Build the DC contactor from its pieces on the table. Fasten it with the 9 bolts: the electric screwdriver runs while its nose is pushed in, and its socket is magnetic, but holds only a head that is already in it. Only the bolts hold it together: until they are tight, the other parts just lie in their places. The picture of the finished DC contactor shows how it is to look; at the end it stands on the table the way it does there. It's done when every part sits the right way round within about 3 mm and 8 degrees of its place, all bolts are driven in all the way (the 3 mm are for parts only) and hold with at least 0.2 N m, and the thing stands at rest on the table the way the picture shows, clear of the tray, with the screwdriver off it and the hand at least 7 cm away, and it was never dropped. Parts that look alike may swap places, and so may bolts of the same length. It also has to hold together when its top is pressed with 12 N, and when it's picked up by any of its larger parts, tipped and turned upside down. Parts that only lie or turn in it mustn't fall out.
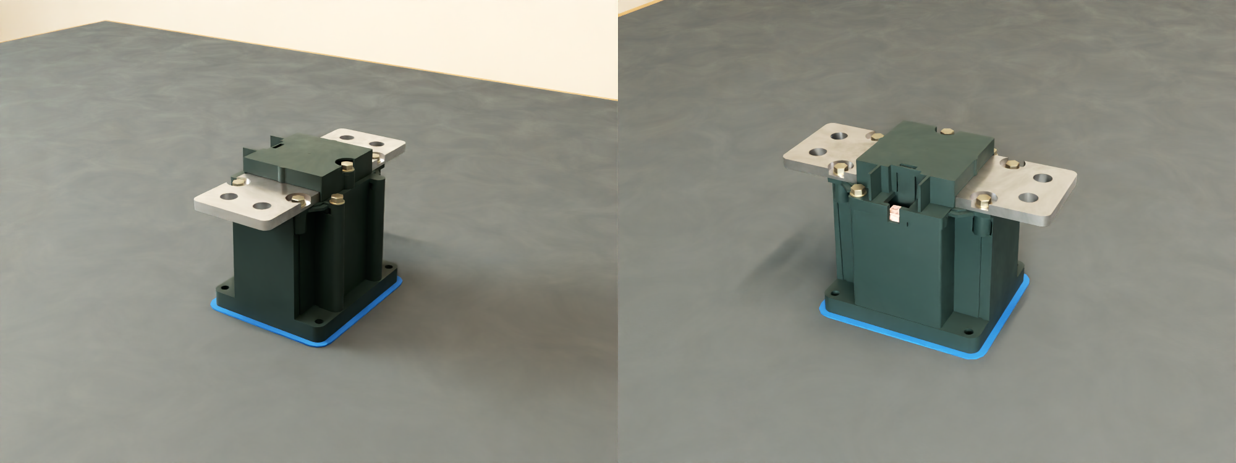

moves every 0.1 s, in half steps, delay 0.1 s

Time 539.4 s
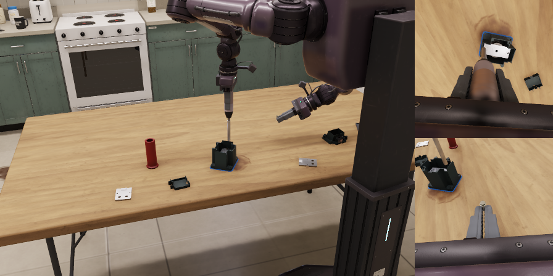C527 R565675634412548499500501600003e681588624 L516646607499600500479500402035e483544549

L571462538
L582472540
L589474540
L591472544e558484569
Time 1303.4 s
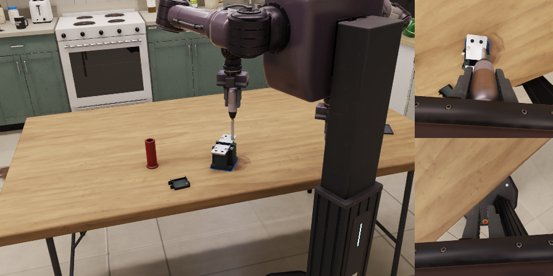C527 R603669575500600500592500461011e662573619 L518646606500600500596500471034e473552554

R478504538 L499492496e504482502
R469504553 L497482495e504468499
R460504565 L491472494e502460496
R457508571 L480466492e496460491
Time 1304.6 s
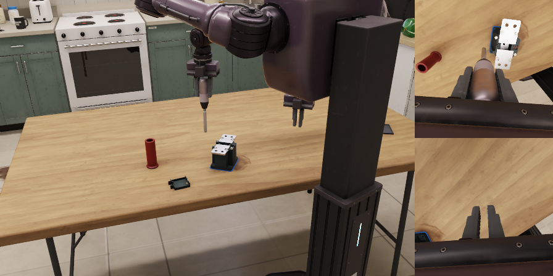C527 R582673616500600499592500461011e649573628 L489634602500600500596500471034e462537538

R495500506 L398482486
L396482484
L401482481
L405482479
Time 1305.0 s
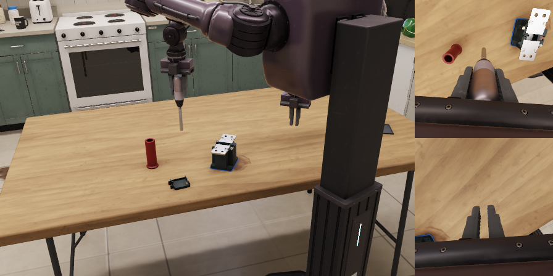C527 R580674619500600499592500461011e647573629 L466630599500600500596500471034e458535530

L410488483e501496494
L418496487
L433504491
L451518493
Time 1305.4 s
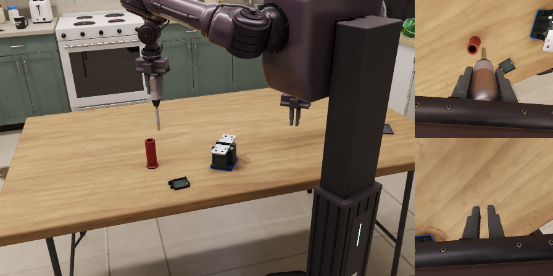C527 R580674619500600500592500461011e647573629 L446628596500600500596500471034e457535526

L472536495
L487548495
L498556497
L503562498
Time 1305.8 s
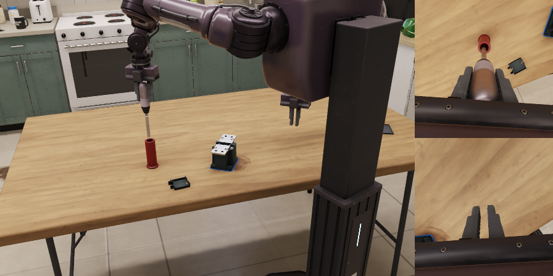C527 R580673619500600500592500461011e647573629 L438636595500600499596500471034e456540528

L505566497
L505566497
L503556498e503550515
Re492494503 L503540498
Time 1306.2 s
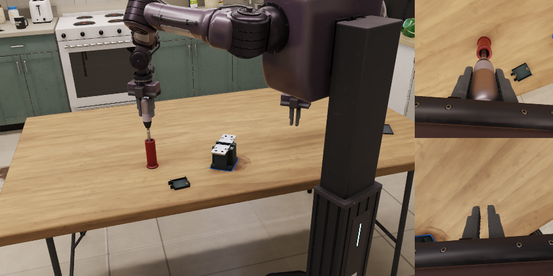C527 R580673619500600500592500461011e647573629 L438652595500600499596500471034e456548530

L502526496
L502512499
L502504496
hold
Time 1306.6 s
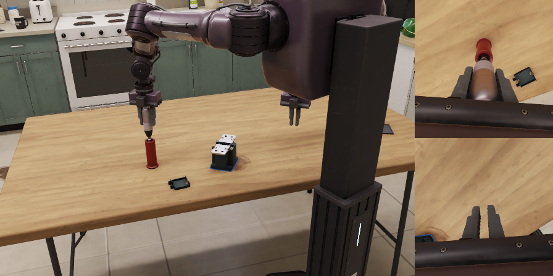C527 R580674619500600500592500461011e647572629 L438659595500600500596500471034e456553532

hold
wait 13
L503498498
L503502498
L504508499
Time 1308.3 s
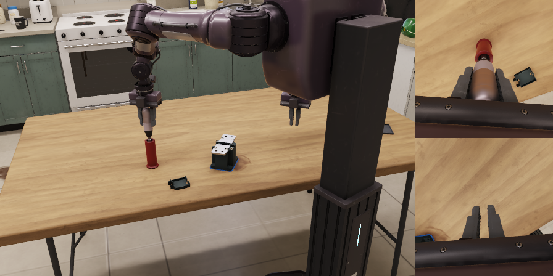C527 R580673619500600500592500461011e647572629 L439659596500600500596500471034e456553532

L502508499
L502508499
L502508499
L500508497
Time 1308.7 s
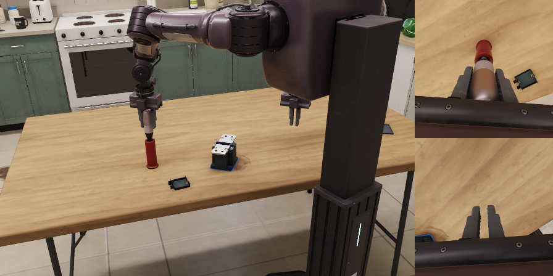C527 R580673619500600500592500461011e647572629 L439662596500600500596500471034e457555533

L500508497
L502508496
L502508496
L502506496
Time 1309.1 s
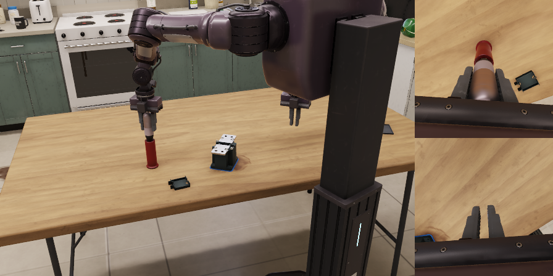C527 R580673619500600500592500461011e647572629 L439665596500600500596500471034e457557533

L502506496
L503504498
L503502498
hold
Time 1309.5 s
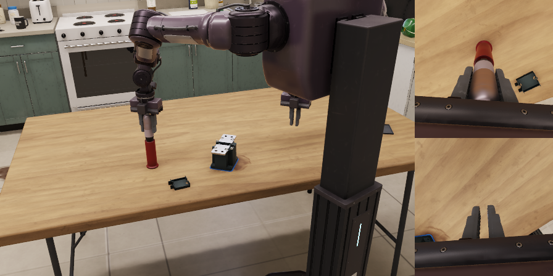C527 R580673619500600500592500461011e647572629 L439666596499600500596500471034e458558534

L502496499
hold
hold
hold
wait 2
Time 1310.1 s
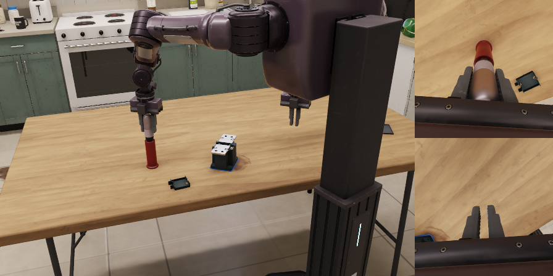C527 R580673619500600500592500461011e647572629 L439666596500600499596500471034e458558534

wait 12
L502496499500500500528
L503498498
hold
L503498498502500499500
hold
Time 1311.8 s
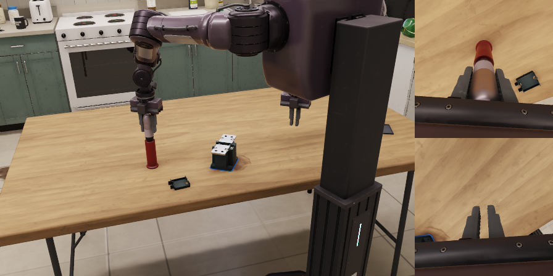C527 R580673619500600500592500461011e647572629 L439666596499600499596500471036e458558534

hold
hold
hold
hold
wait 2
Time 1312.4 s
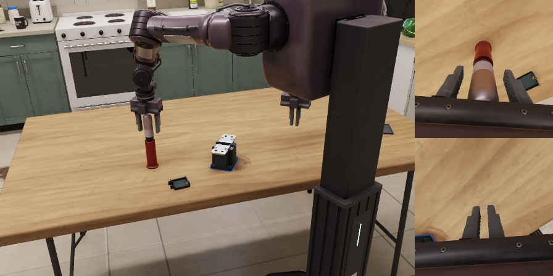C527 R580673619500600500592500461011e647572629 L439666596500600500596500471062e458558534

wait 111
L500490500
L500480500
L502468496
L503454493
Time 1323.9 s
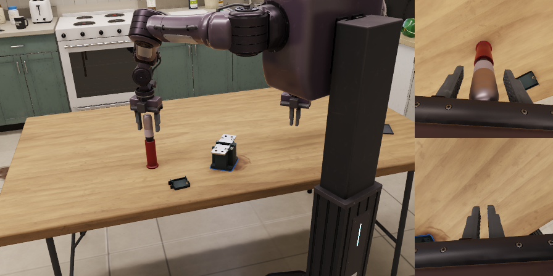C527 R580673619500600500592500461011e647572629 L439664596500600500596500471062e457557533

L500438493
L500432490500504500508
L502438479500510500500
L503452466500516500500
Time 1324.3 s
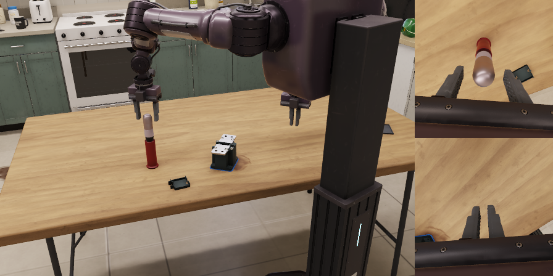C527 R580673619500600500592500461011e647572629 L439652595500600500595500470062e455550529

L509474450500524500500
L517494437499532498500e487482450
L523518428499538498500
L530538428500542500500
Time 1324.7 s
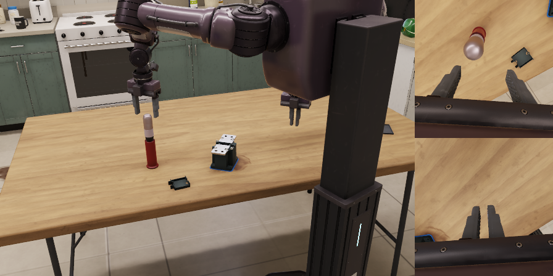C527 R580674619500600500592500461011e647573629 L440645585500600500588500453070e452544518

L535554434500542500500e488528452
L538564442500540500500
L542572451500536500500e494538477
L543574457500534500500e496546483
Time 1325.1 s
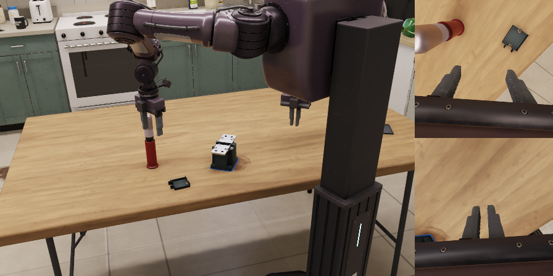C527 R580673619500600500592500461011e647573629 L447657570500600500569500428070e449549507

L548576464500532500500e498552487
Re496496501 L550576467502528499500
L546572475502524499500e504538509
Re493492500 L542570483501522502500e506550513
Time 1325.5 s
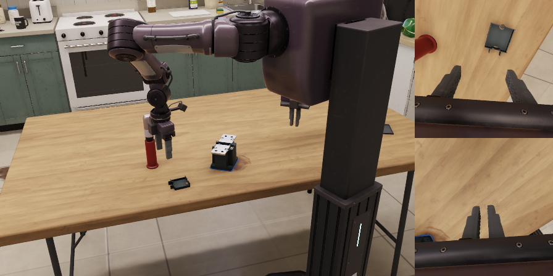C527 R580673619500600500592500461011e647574629 L457674562500600500549500413070e449558504

L535572483500516500500
L523562491500510500500
L513546494500506500500
L507534495
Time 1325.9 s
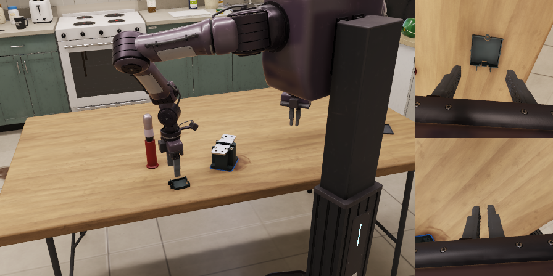C527 R580673619500600500592500461011e647572629 L465689559500600500538500407070e450568507

L503522498
L502512499
hold
hold
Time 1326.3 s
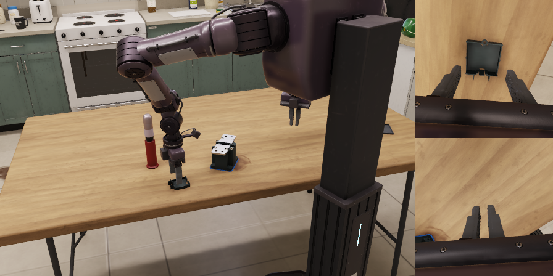C527 R580673619500600500592500461011e647572629 L465695559500600500537500407070e451571509

hold
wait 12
L502502499
L502506499
L500512500501502502500
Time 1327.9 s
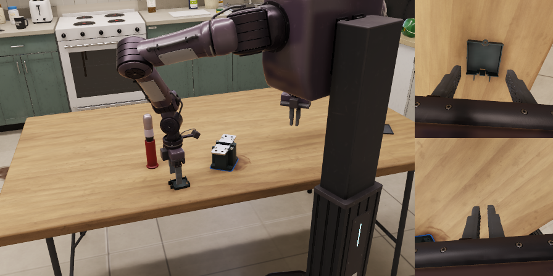C527 R580673619500600500592500461011e647572629 L465696559500600500537500407070e451571509

L500516500
L500518500
L501522502
L503524500
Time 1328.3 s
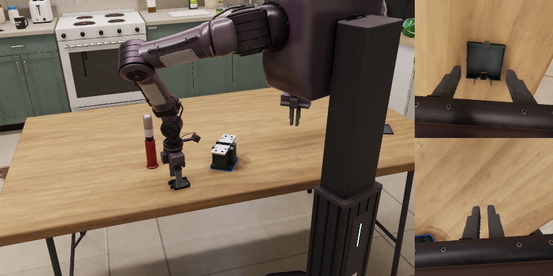C527 R580673619500600500592500461011e647572629 L465700559499600500536501407070e452573511

L502518499
L502510499
hold
L502500499
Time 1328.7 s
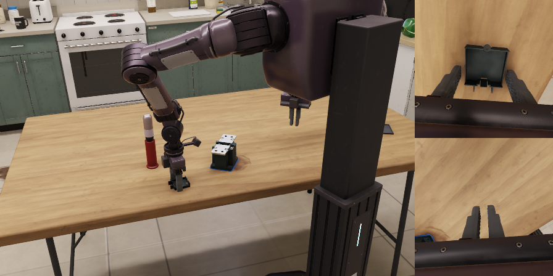C527 R580673619500600500592500461011e647572629 L465703559500600500536500407070e453576512

L502498499502500499460
L500498497502500499460
L500500497500500500460
hold
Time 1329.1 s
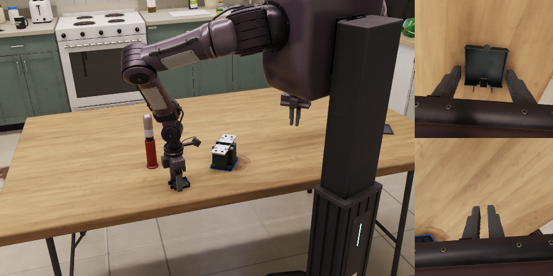C527 R580673619500600500592500461011e647572629 L465703559500600501536501407070e453576512

hold
L501498502500500500460
L500498500500500500490
L500498500501500502490
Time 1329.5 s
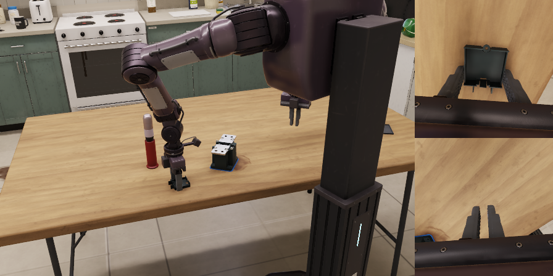C527 R580673619500600500592500461011e647572629 L466703559500600500536500407059e453576512

L500498497501500502490
hold
hold
hold
L500500500
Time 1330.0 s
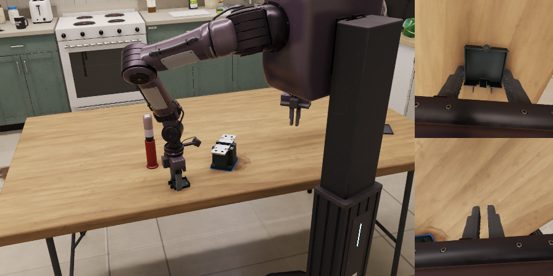C527 R580673619500600500592500461011e647572629 L465703559500600501536501407059e453576512

hold
hold
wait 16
R499498498498500501540 L502496499
R496496498498496504540 L500490497
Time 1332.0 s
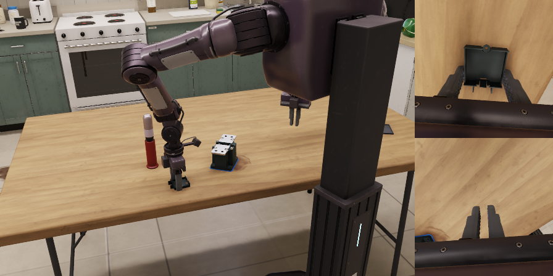C527 R580673619500600500592500461011e647572629 L465704559500600500536501407059e453576512

R493496497497492509540 L500482497
R487492495491490516540 L503470500500498497500
R481490494486484522540 L509458506501494494500
R477486494482478530534 L521448512506488491500
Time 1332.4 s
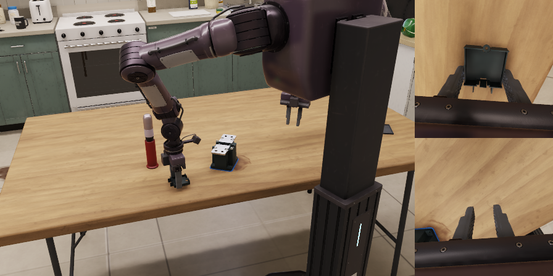C527 R578673619493600496594505465036e650571628 L465700559500600501537500407059e452574510

R472482495481476535500 L537442518510478483500
R468480493481474540500 L552438529513466474500
R469478490485474542500 L567442536514460464500
R472478491487476544500 L576444542515454458500
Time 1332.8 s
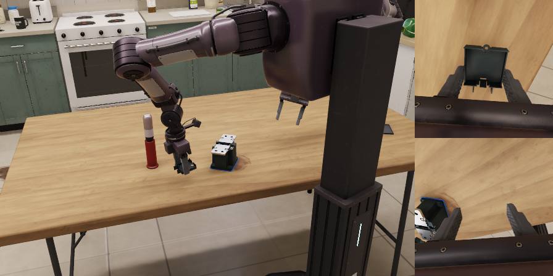C527 R572669618470593479595526481070e657568624 L473687564512599509552501415059e450570503

R471478493487478544500 L578446545514450454500e501502470
R469478495487478544500 L583448545509450450500
R469478495488480545500 L585450545507452447500
R470476492492482547500 L585454545504456443500
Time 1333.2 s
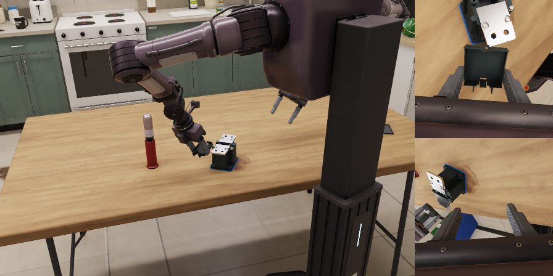C527 R565664616447576463583555494070e661568621 L491675574539588526578484439059e450570495

R470474492493482549500 L583454545500458441500
R470474492493484549500 L582452540498460438500
R471476493494488548500 L581454536495464437500e510532498
R474474494494490548500 L577458534493468437500
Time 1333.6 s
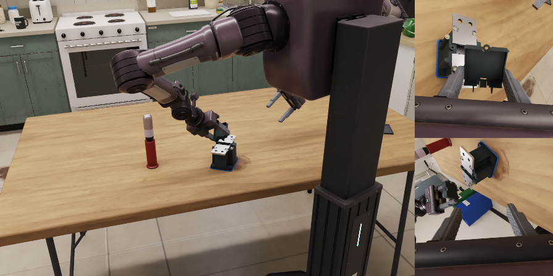C527 R558659615429550451558581500070e659571622 L509664584562565543578448466059e452576492

R475474496496490549500 L578460535490472434500
R475474496497492548500 L578464538489478432500
R476476497497496544500 L575466541487482433500
R481480497497498538500 L572468540488486438500
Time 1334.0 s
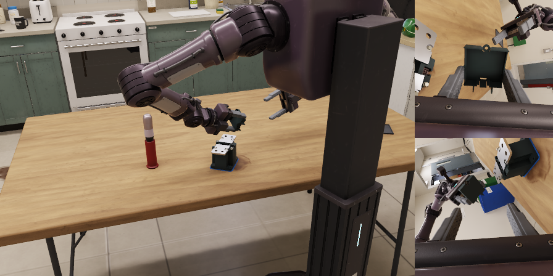C527 R552653615420520444524597501070e655578622 L526656592577534553548413486059e456587493

R486484498499498530500 L567474541488490445500e536562531
R492488499499500520500 L562480540489494456500
R494492499500500510500 L553486534494496470500
L542492525497496482500
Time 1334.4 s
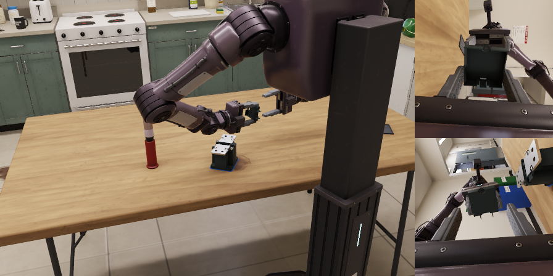C527 R549650615418501442501600500070e652585621 L541650602582506558508400498059e464600499

L531496517
R499500496 L517500510499500498500
L508502504
hold
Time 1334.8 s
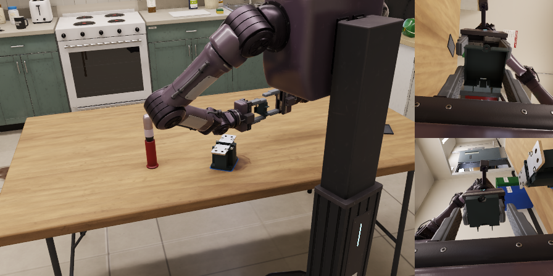C527 R548650615418500442500600500070e652586621 L549649606581500559500400500059e469605503

hold
hold
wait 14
R497498495
R491498491
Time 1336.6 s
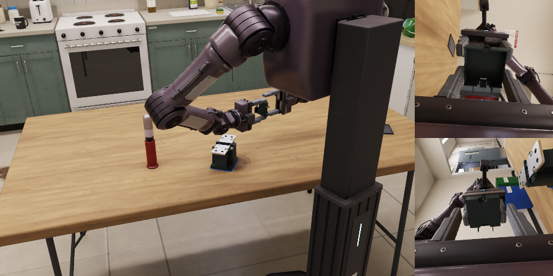C527 R548650615418500442500600500070e652586621 L549649607581500559500400500059e469606503

R485496486
R483496483500498500500
R484498484
R488498486
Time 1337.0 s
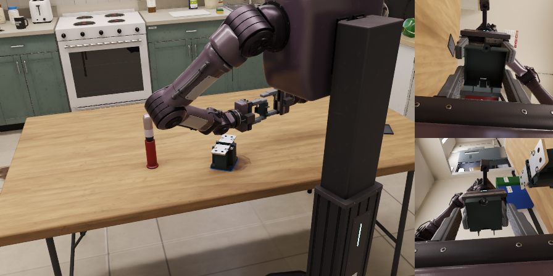C527 R546649613419500442500600500070e651586621 L549649607581500559500400500059e469606503

R493498490
hold
hold
R500498497500500500460
R500498497500500500460
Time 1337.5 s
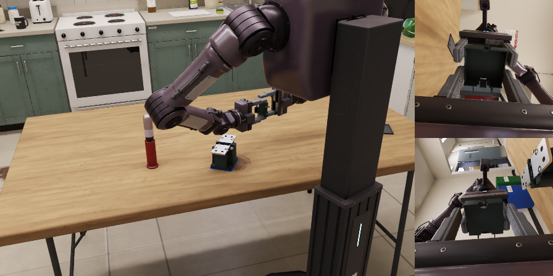C527 R544649611419500442500600500070e650587621 L549649607581500559500400500059e469606503

R499498498500500500460
R499500498500500500460
R500498497500500500490
R500498497502500499490 L500498497
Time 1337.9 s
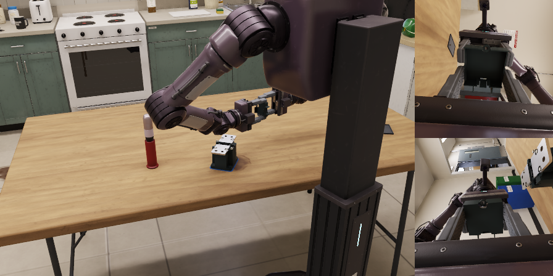C527 R544649611419500442500600499059e650587621 L549649607581500559500400500059e469606503

R500498497502500499490
hold
hold
hold
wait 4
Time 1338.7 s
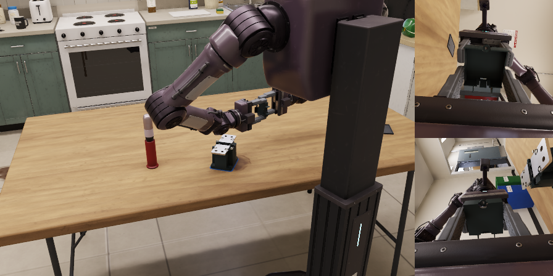C527 R544649611419500442500600500059e650587621 L549649607581500559500400500059e469606503

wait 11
L500500497500500503514
L500500497501500502513
L500500497500500500500
hold
hold
hold
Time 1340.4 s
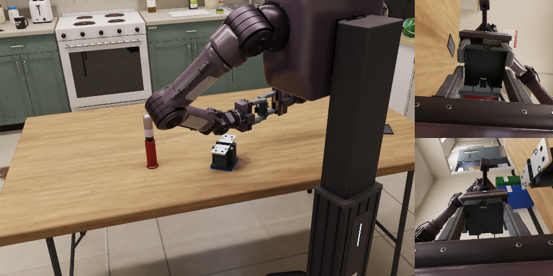C527 R544649611419500442500600500059e650587621 L549649607581500559500400500070e469606503

hold
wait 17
R502500499 L497498495
R503500500 L491498491
R504500502 L482500485
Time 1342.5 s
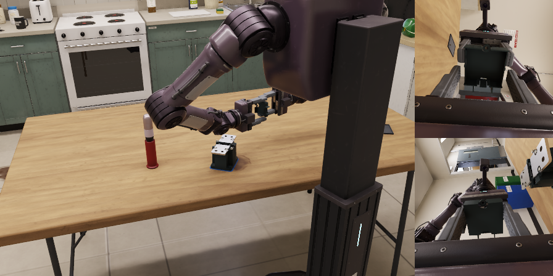C527 R544649611419500442500600500059e650586621 L549649607581500559500400500072e469606503

R505502504503500498500 L472500473
R501504502510498493500 L458500461
R489508495520496486500 L443502450e476470463
R476514490530494479500 L429502440
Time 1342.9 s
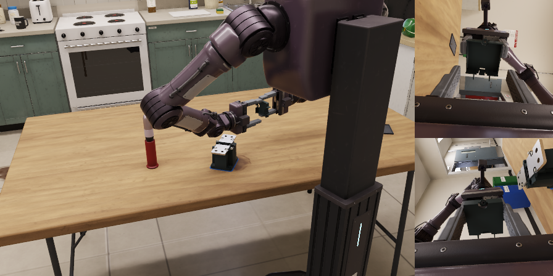C527 R545650612419504441503600503059e650585622 L543650602581500559500400500072e466603498

R461522483538492474500e470464531 L423502435
R451526478543490467500 L423504432
R447524476548488464500 L421504428
R446522475550484463500 L420504427
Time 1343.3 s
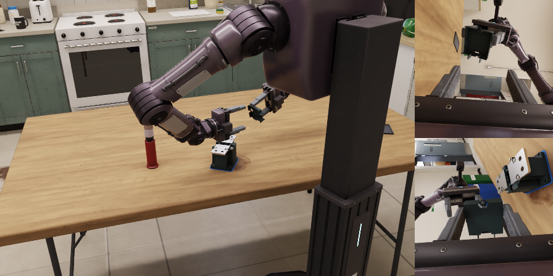C527 R537655610426535442521593530059e645578628 L526651588581500559500400500072e461595487

R447520476549482461500 L421502428
R448520478546480461500 L425504431
R449518479544480462500 L426504429
R449518479545478459500 L425506431
